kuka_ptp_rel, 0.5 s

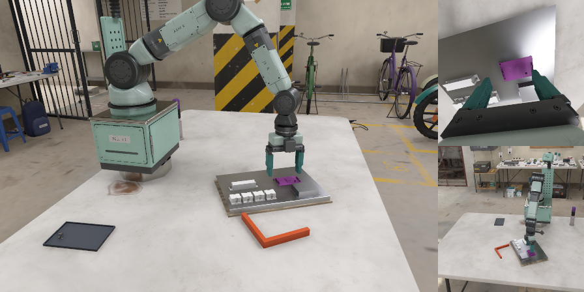R joints -6 55 -9 96 12 28 58, 514 -36 831, 1 -3 -100, 92 39 0, 85. Camera 550 -932 1271, -25 89 -37, 97 26 -2

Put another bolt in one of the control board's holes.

PTP_REL {A1 -7.80, A2 -9.90, A3 -13.05, A4 16.46, A5 1.17, A6 -5.24, A7 12.04}
GRIP(82.7)
